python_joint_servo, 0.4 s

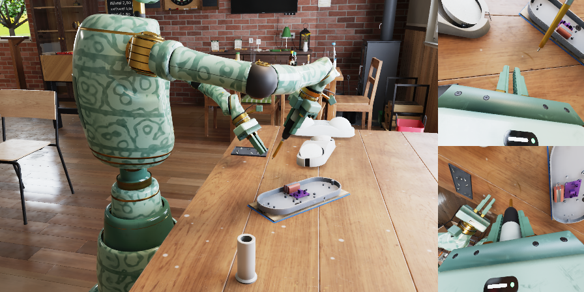R joints 83 39 -78 72 143 -115 64, 515 -218 195, -30 32 -90, 8 -93 -36, 30. L joints 67 15 -95 96 45 -58 66, 470 -89 76, 43 -50 -76, -75 -66 1, 10. Torso joints 332. Base. Camera -52 -1305 542, 26 91 -32, 96 -29 -2
right.servo_j([1.440, 0.678, -1.358, 1.264, 2.488, -2.013, 1.111])
right.gripper.move(0.030)
left.servo_j([1.169, 0.256, -1.666, 1.671, 0.780, -1.015, 1.144])
left.gripper.move(0.010)
torso.move(0.332)
base.move(0.000, 0.000, 0.000)

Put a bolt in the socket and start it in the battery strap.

right.servo_j([1.424, 0.895, -1.340, 1.609, 2.298, -2.002, 1.037])
right.gripper.move(0.000)
left.servo_j([1.194, 0.287, -1.633, 1.681, 0.941, -1.182, 1.327])
base.move(0.000, 0.000, 0.001)
